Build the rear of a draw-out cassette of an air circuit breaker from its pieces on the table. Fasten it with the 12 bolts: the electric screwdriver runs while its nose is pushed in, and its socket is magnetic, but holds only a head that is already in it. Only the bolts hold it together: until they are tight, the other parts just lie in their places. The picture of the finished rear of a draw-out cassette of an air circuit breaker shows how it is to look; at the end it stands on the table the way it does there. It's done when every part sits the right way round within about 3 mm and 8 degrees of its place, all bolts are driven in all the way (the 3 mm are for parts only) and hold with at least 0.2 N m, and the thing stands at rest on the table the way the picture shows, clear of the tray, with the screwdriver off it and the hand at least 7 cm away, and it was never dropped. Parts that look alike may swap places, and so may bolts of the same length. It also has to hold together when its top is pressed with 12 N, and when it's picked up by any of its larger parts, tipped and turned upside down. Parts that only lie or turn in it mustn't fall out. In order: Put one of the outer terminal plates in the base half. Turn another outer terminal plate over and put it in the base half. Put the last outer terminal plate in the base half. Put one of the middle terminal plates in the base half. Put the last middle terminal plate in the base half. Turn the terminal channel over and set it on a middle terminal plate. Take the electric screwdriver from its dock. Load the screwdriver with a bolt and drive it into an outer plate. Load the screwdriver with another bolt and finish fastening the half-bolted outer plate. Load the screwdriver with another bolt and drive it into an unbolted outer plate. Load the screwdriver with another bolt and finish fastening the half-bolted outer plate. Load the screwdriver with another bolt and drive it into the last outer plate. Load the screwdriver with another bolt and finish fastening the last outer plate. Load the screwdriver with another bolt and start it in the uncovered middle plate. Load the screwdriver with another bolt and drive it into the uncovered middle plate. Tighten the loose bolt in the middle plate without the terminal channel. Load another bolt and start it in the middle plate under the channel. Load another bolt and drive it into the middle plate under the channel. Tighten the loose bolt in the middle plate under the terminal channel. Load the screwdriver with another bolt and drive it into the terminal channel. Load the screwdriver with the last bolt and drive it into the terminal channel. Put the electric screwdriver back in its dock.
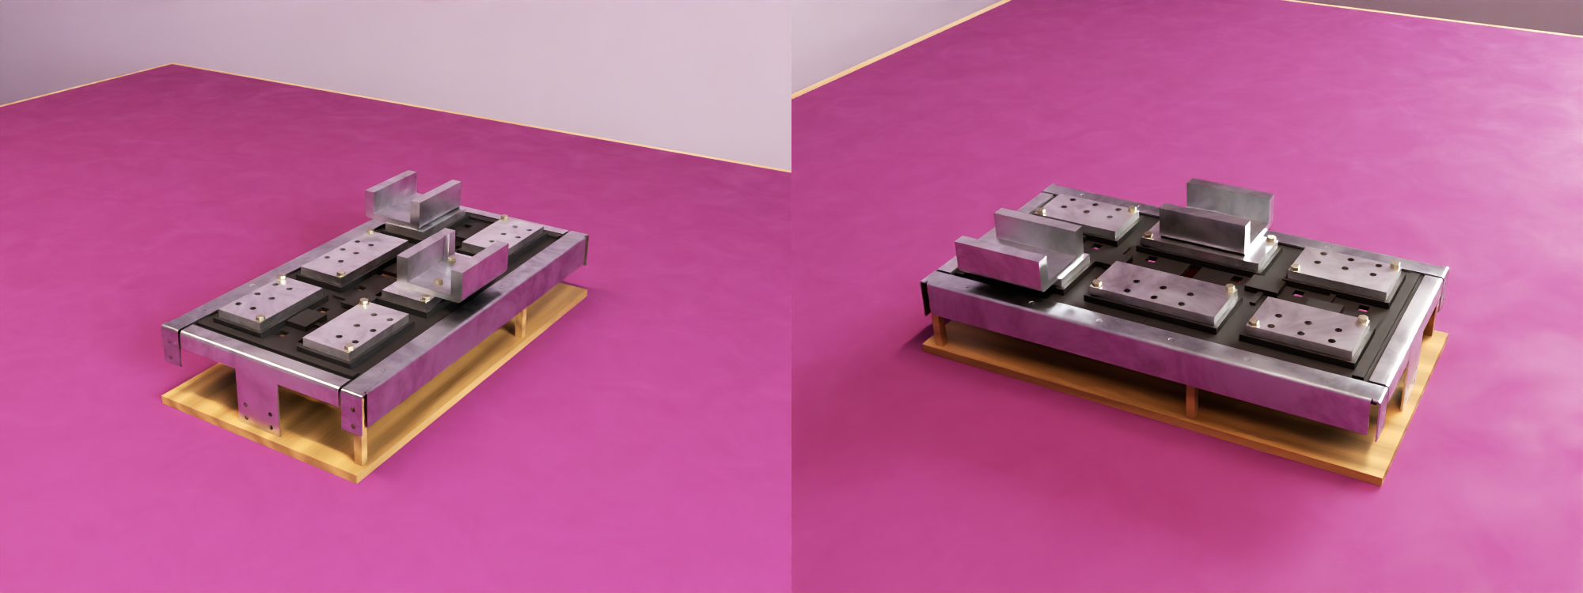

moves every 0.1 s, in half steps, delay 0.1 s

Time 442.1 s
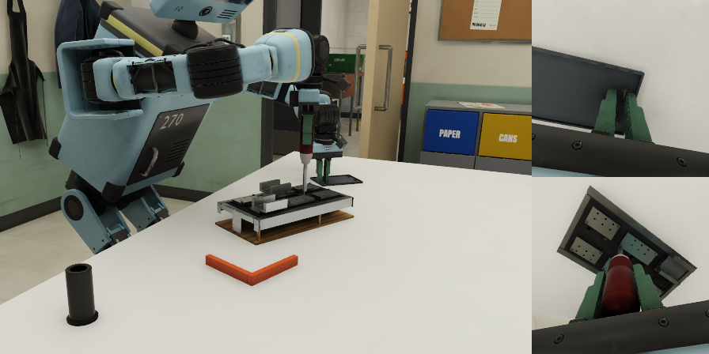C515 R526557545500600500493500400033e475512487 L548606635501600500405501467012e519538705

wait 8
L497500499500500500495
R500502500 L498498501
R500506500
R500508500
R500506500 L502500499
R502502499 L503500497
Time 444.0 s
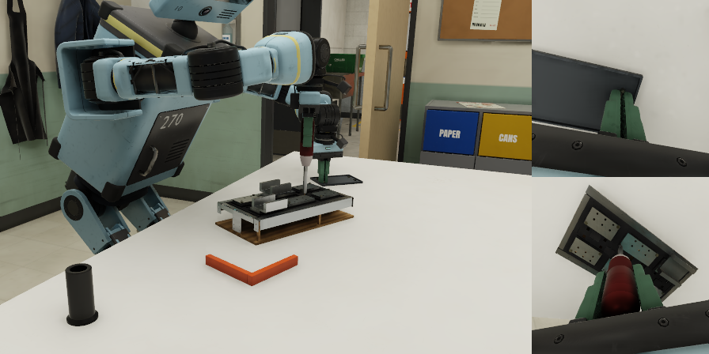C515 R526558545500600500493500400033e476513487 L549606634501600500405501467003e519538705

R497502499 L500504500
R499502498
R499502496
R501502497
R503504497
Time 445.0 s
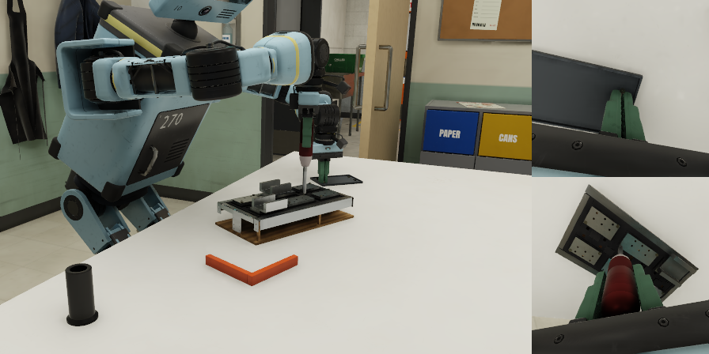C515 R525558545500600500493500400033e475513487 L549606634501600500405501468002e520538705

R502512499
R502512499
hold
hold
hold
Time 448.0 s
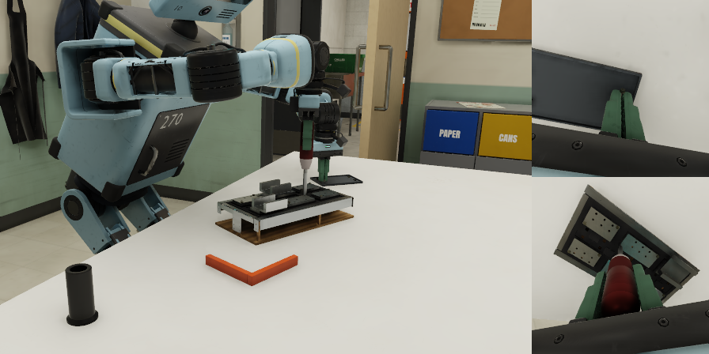C515 R526560545500600500493500400033e475514487 L549604634501600500405501467002e520537705

R500508500 L500474500
L500480500
L500488500501500502500
hold
hold
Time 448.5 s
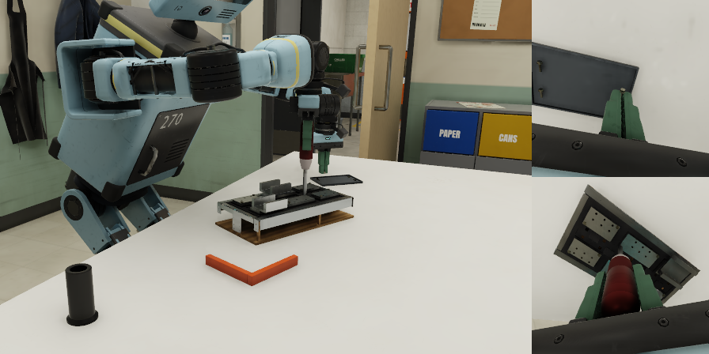C515 R526560545500600500493500400033e475514487 L548598635500600500405500468002e520535706

hold
L500500500
R500508500
hold
R500508500
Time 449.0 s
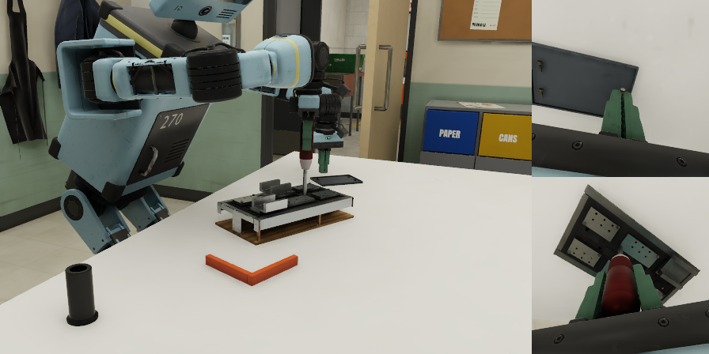C515 R526560545500600500493500400033e475514487 L548598635500600500405500468002e520535705

R500510500
R500508500500502500500
R500508500
hold
R500510500
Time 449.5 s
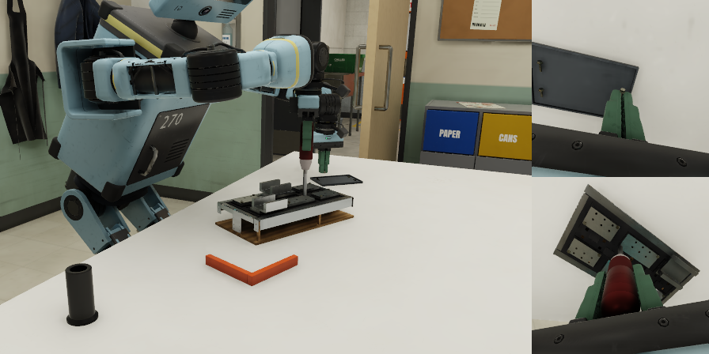C515 R526560545500600500493500400033e475514487 L548598635500600500405500468002e520535705

hold
hold
hold
hold
R502510499
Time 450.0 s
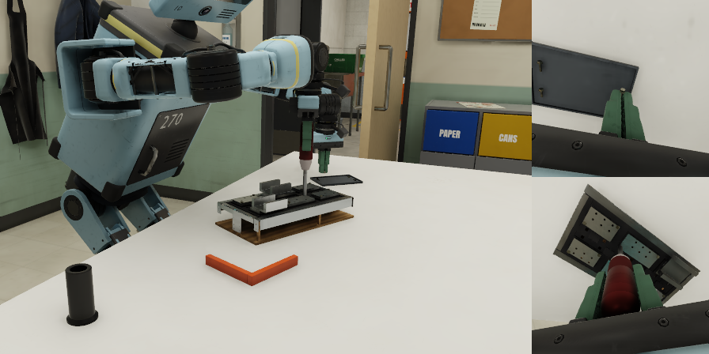C515 R525560545500600500493500400033e475514487 L548598635500600500405500468002e520535705

hold
hold
hold
hold
hold
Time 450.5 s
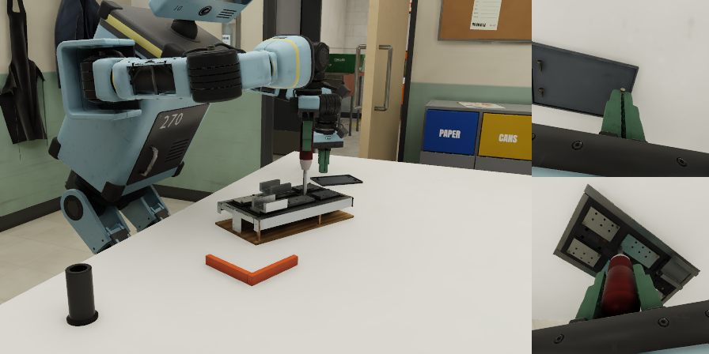C515 R526560545500600500493500400033e475514487 L548598635500600500405500468002e520535705

hold
hold
hold
hold
hold
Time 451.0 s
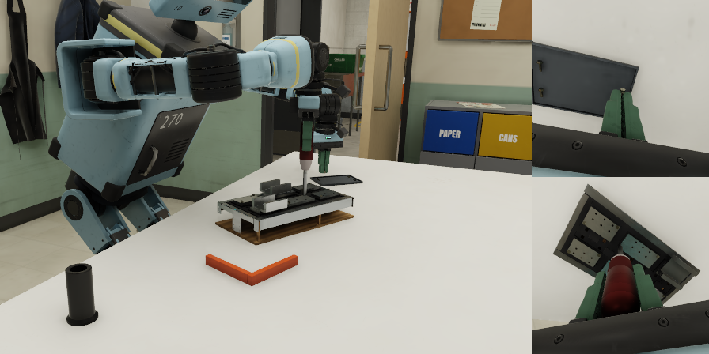C515 R526560545500600500493500400033e475514487 L548598635500600500405500468002e520535705

hold
hold
hold
hold
hold
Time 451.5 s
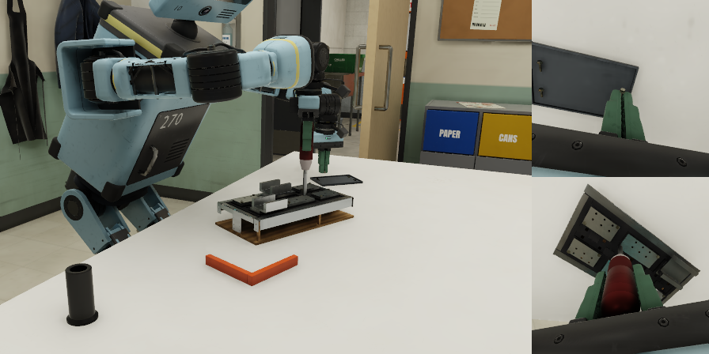C515 R526560545500600500493500400033e475514487 L548598635500600500405500468002e520535705

hold
hold
hold
hold
hold
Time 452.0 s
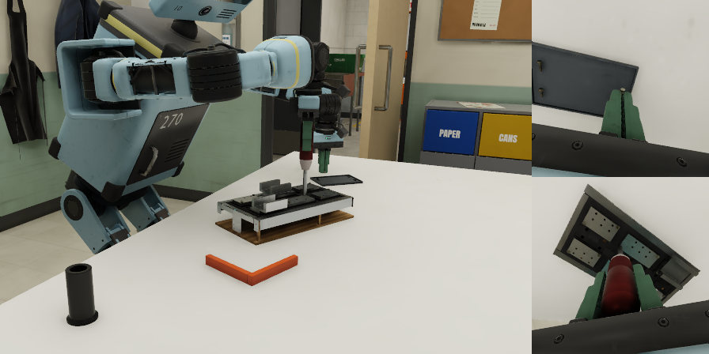C515 R526560545500600500493500400033e475514487 L548598635500600500405500468002e520535705

hold
hold
hold
hold
R500504500
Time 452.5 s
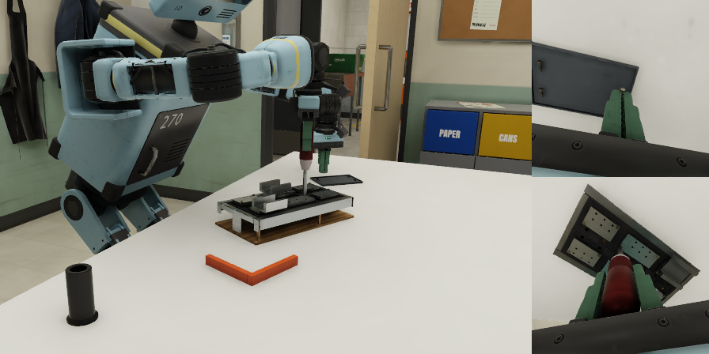C515 R526560545500600500493500400033e475514487 L548598635500600500405500468002e520535705

R500498500
R500486500
R499472498
R494456489
R486448478
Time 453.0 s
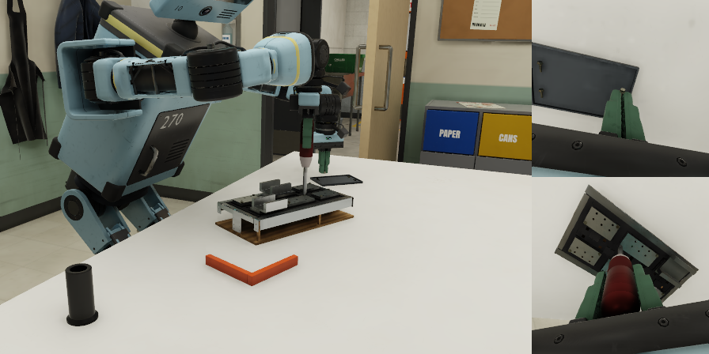C515 R526558545500600500493500400033e475513487 L549598635500600501405500468002e520535705

R473458461
R465472444
R463496439
R465514444
R475526460
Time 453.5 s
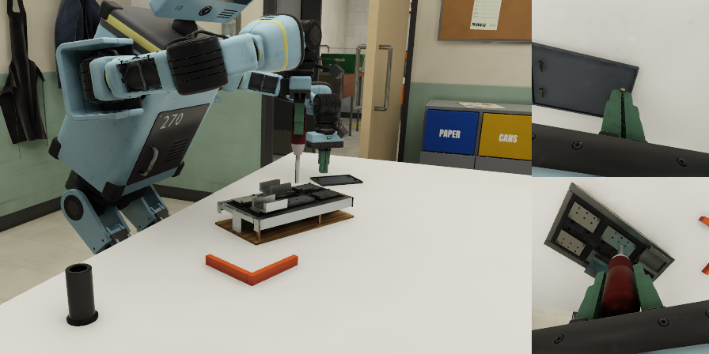C515 R519549533501600500493500400033e467510477 L549598635500600500405500468002e520535705

R487530475
R493524487
R497516497
R499506498
hold
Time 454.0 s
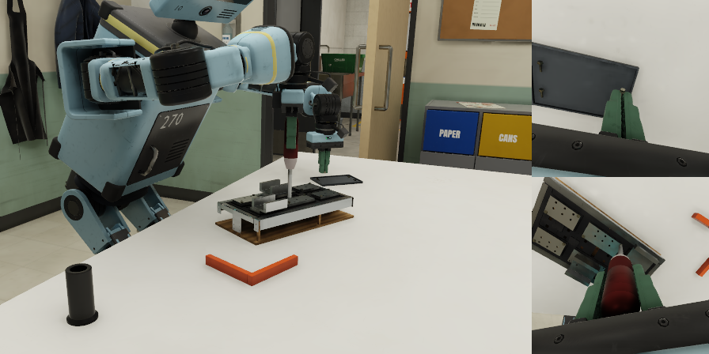C515 R515556527500600500493500400033e462514472 L549598635500600501405500467002e520535706

hold
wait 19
R501500502
R501504502
R501508502
R499506503
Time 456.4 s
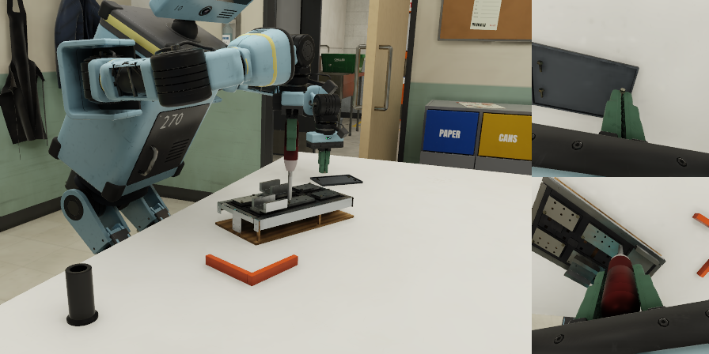C515 R515557527500600500493500400033e462514472 L549598635500600501405500468002e520535705

R499504503
hold
R500500500
hold
hold
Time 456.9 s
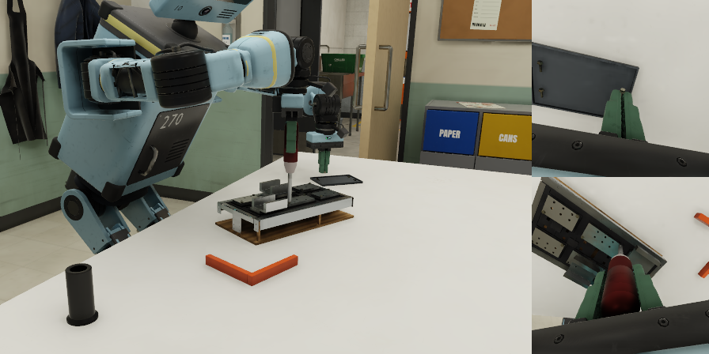C515 R515558527500600500493500400033e462515472 L549598635500600500405500468002e520535705

hold
hold
hold
hold
hold
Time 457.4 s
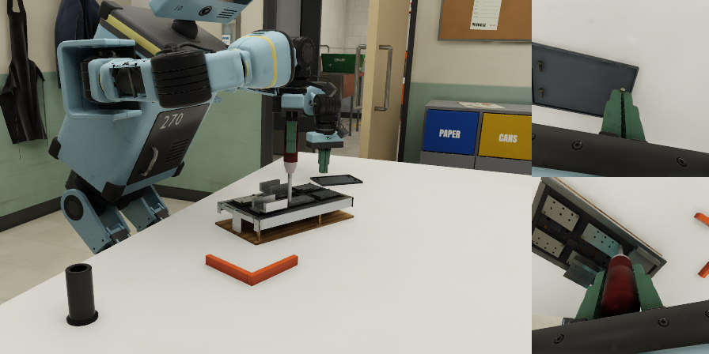C515 R515558527500600500493500400033e462515472 L549598635500600501405500468002e520535705

hold
hold
hold
hold
hold
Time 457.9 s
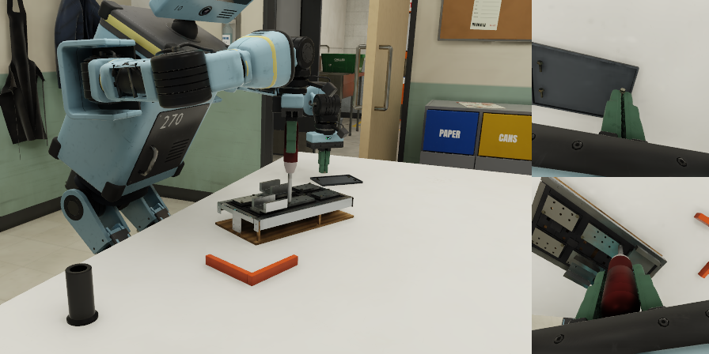C515 R515558527500600500493500400033e462515472 L549598635500600501405500468002e520535705

hold
R499500498
R499500496
hold
R499500498
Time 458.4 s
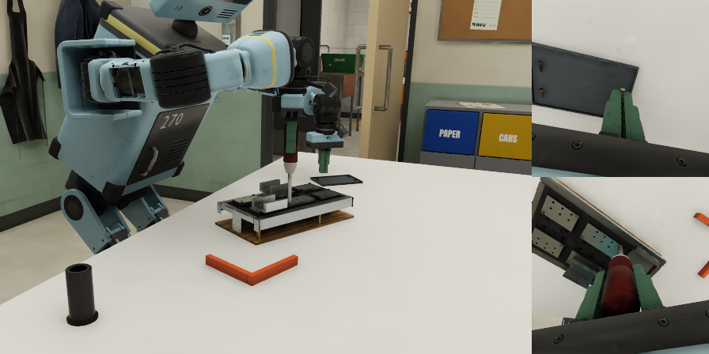C515 R515558526500600500493500400033e461515472 L549598635500600500405500468002e520535705

R500500500
hold
R501502502
R501506502e501496502
R500510500
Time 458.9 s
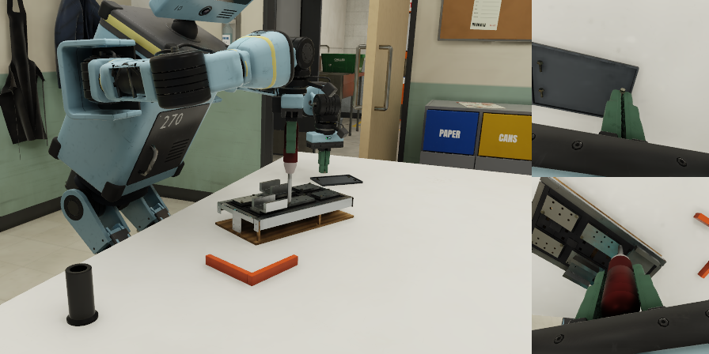C515 R515558527500600500493500400033e461515472 L548598635500600501405500468002e520535705

R502514499
R502516499
R500514500
R500510500
hold
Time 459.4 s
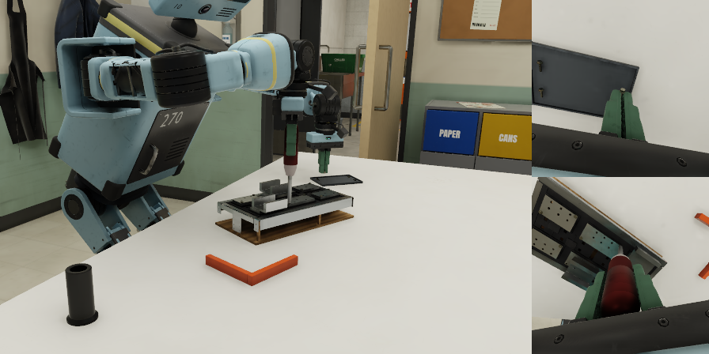C515 R515560527500600500493500400033e462515472 L548598635500600500405500468002e520534705

hold
hold
hold
hold
hold
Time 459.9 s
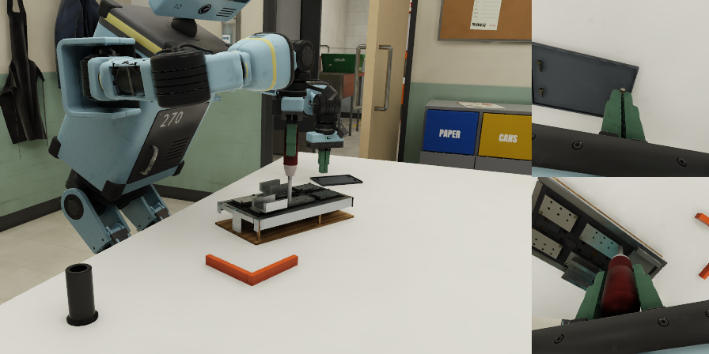C515 R515560527500600500493500400033e461515472 L548598635500600500405500468002e520534705

hold
hold
hold
hold
hold
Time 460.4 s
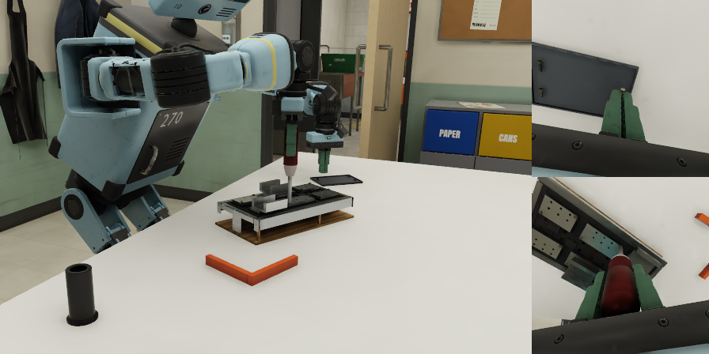C515 R515560527500600500493500400033e461515472 L548598635500600500405500468002e520534705

hold
hold
hold
hold
hold
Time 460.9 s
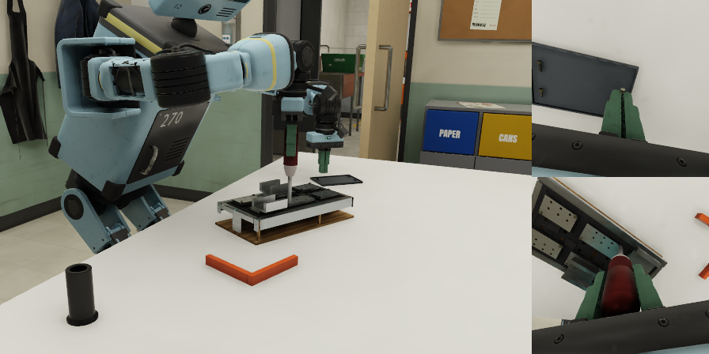C515 R515560527500600500493500400033e461515472 L548598635500600500405500468002e520534705

hold
hold
hold
hold
hold
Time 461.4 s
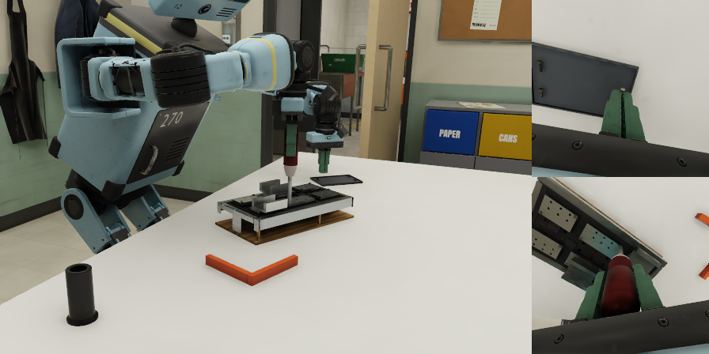C515 R515560527500600500493500400033e461515472 L548598635500600500405500468002e520534705

hold
hold
hold
R500508500
hold
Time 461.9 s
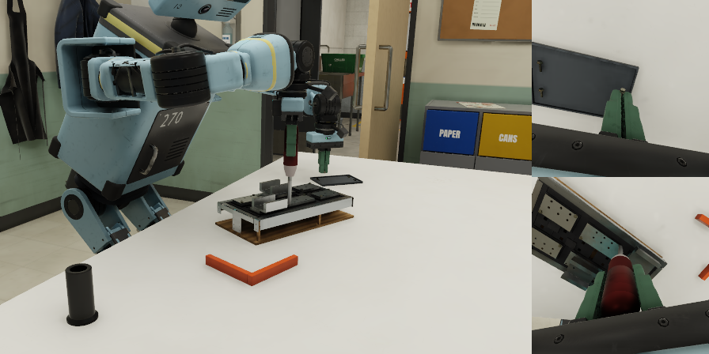C515 R515560527500600500494500400033e461515472 L548598635500600500405500468002e520534705

R500510500
hold
hold
R502508499
hold
hold
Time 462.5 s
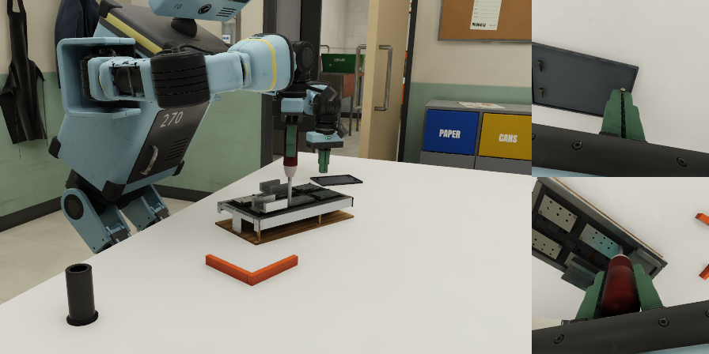C515 R515560527500600500493500400033e461515472 L548598635500600500405500468002e520534705

R502510499
hold
R500510500
hold
hold
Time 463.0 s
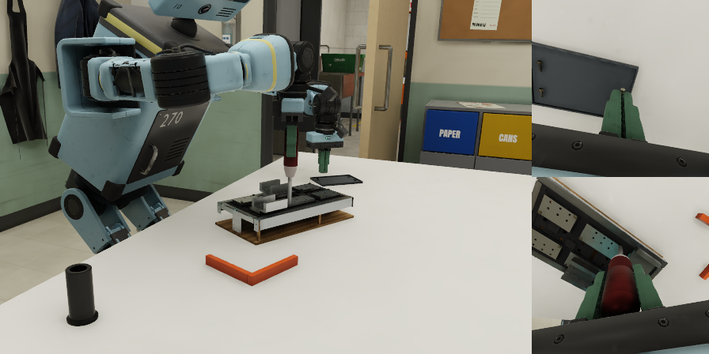C515 R515560527500600500493500400033e461515472 L548598635500600500405500468002e520534705

hold
hold
hold
hold
R499512498
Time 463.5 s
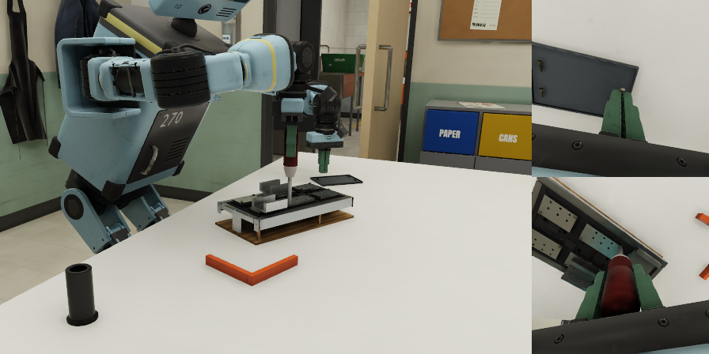C515 R515560527500600500493500400033e461515472 L548598635500600500405500468002e520534705

hold
R500512500
hold
hold
hold
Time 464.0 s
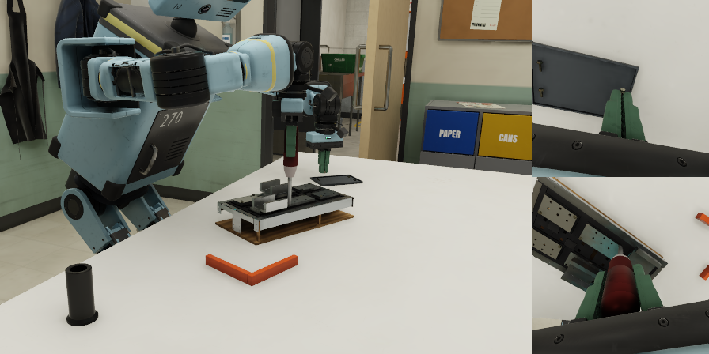C515 R515560527500600500493500400033e461515472 L548598635500600500405500468002e520534705

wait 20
R502510499 L504500499498502501500
R502504499 L511496494496504501500
R502492499 L519490487492508503500
R500478500 L527484480487516505500
R506464504502500499500 L536478476481520507500
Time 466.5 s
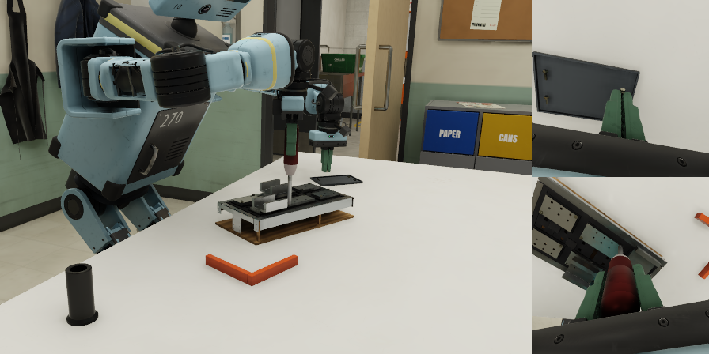C515 R515559527500600500493500400033e462515472 L551596633499600496404498472002e520534705

R514446514505500496500 L543472472477524506500
R527444527511500494500 L546468469476526504500
R542448540516500492500 L546466469476526504500
R559452553522500490500 L545466467474526505500
R572458566526500489500 L545464467473526503500
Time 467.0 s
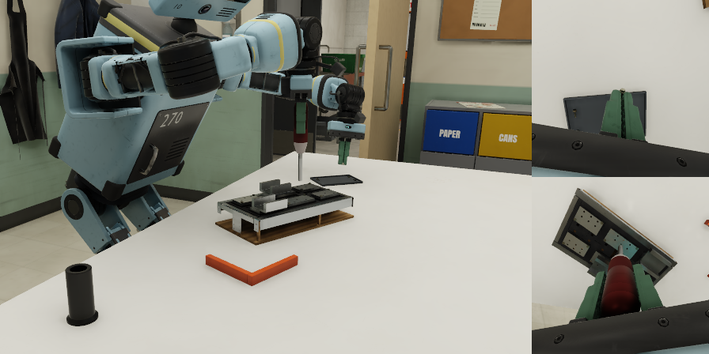C515 R522546534504599510493510401033e465511475 L563588625490597476401489497002e523534701

R579464572528500488500 L543462466473526501500
R580468575529500485500 L540458464473526501500
R581470577529500485500 L535458462472524499500
R578474581527500486500 L531456461471524497500
R576480583527500486500 L524456462473522497500
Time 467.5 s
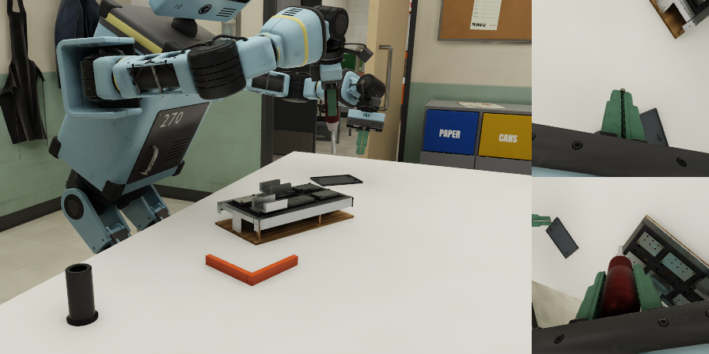C515 R543537554515592535496536407033e476511488 L574577615481588456403491523002e528535693

R575484584527500486500 L516456462476520498500
R571490581527500486500 L507460466480516499500
R568496578525502487500 L500466470484512497500
R558502568521502488500 L496474476490506497500
R543510555516500492500 L495484487496502499500
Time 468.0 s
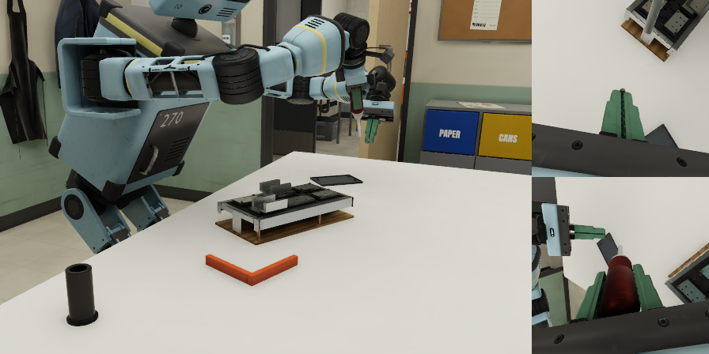C515 R562535576524579556501557418033e485515506 L577566606476579443408500539002e532535686

R528514537511500494500 L495490493
R516512520507500495500
R505504509
R501500502 L501500502
hold
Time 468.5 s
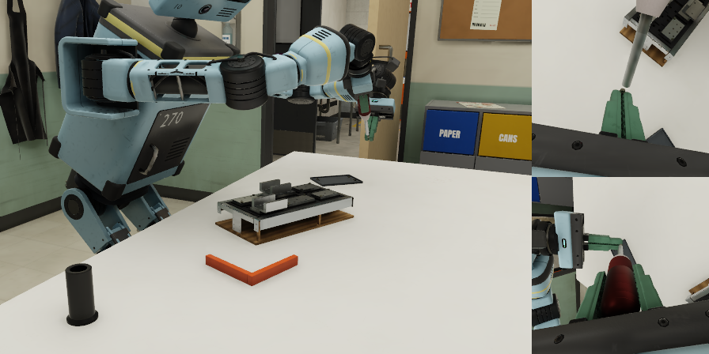C515 R567537584527574561503563422033e488518513 L577564605475578442408500540002e532535686

R500500500
hold
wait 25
L497498499
L495494498
L495492498
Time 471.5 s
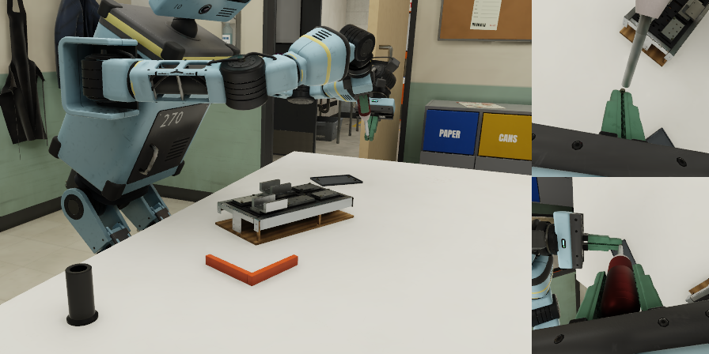C515 R567538584527574561503563422033e488518513 L577564605475578443408500539002e532535686

L497494497
L497496497
L499496496
L499496496
hold
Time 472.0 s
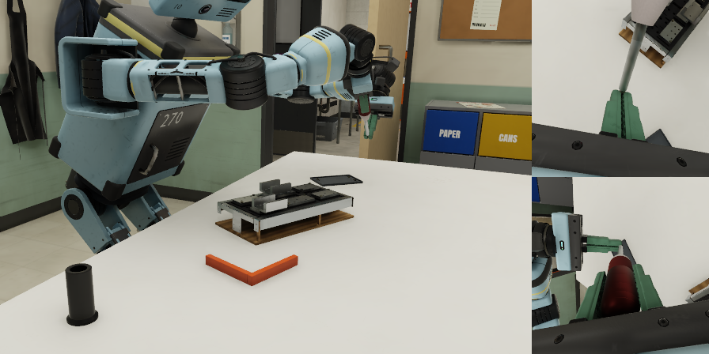C515 R567537583527574561503563422033e488518513 L576563604476578443408500539002e532534686

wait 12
L501498497
L503500497
L501498497
hold
L497494497
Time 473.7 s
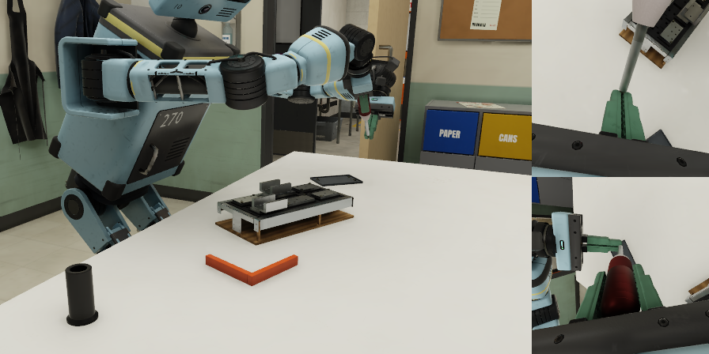C515 R567537583527575561503563422033e488518513 L576563604475578443408500539002e532534685

L494492496
L494490494
L495488491
hold
hold
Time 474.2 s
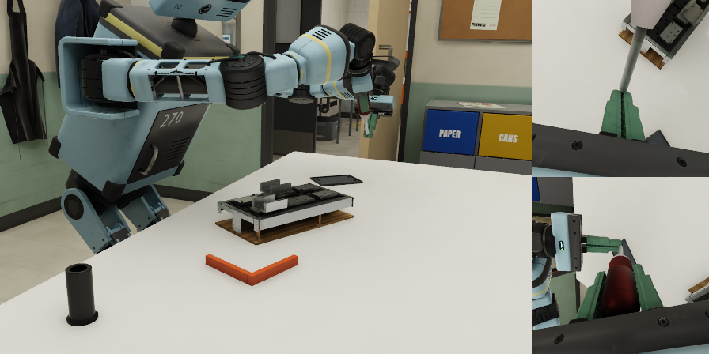C515 R567537583527574561503563422033e488518513 L576562603476579443408500539002e532534685

L499496498
L501502502
L501502502
hold
hold
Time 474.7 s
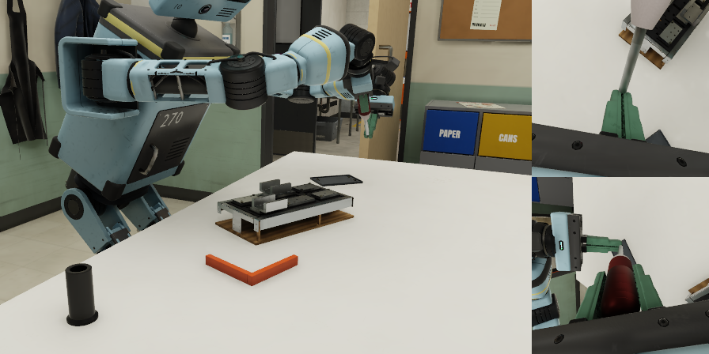C515 R567537583527574561503563422033e488518513 L576562604476578443408500539001e532534685

hold
hold
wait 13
L499500498498500501515
L499500498498500501511
hold
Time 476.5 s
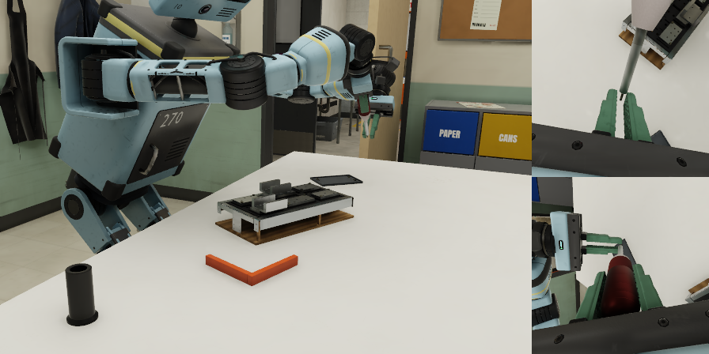C515 R567537584526574561503563422033e488518513 L576562603475578442408500539015e532534685

hold
L499500503
L502494506
R499496498 L504490511502500499500
R497494492 L504484522506498500500
R491490486498500501500 L499482534510494499500
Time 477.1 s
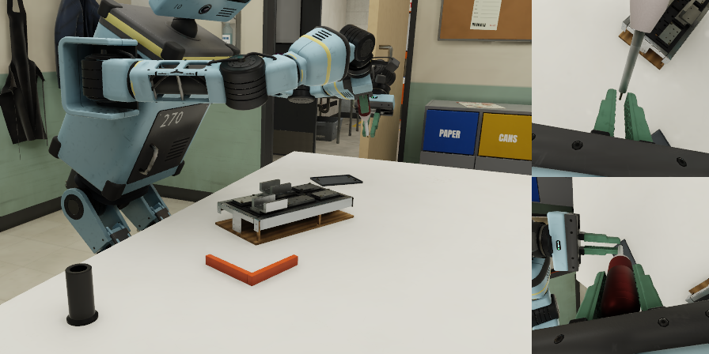C515 R567538584527574561503563422033e488518513 L576561604475578442408500539012e532534686

R478486474492500503500 L493488547514488497500
R461484463487500507500 L484498557518484496500
R443484448482500509500 L474510558523480494500
R427488439478500510500 L464520555525478493500
R415496435476500511500e466472434 L459530551524476491500
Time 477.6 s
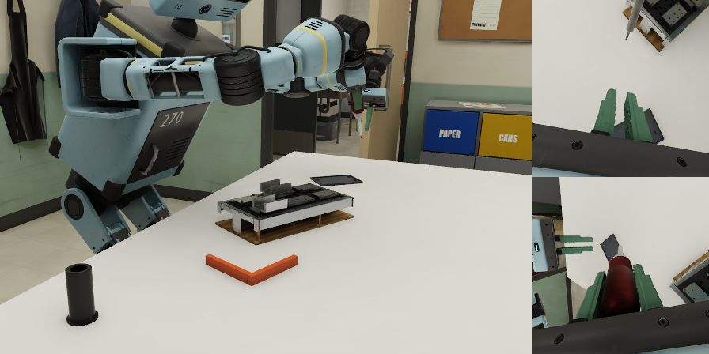C515 R559535575524581554501555417033e485515505 L573560617484586452404498528012e528530696

R410504439475500513500 L456536550524476491500
R406510444473500514500 L455540548524476491500
R403514448473500514500 L457542545524476489500
R404516445473500514500 L458544543522474490500
R407518446475498513500 L459546540521474488500
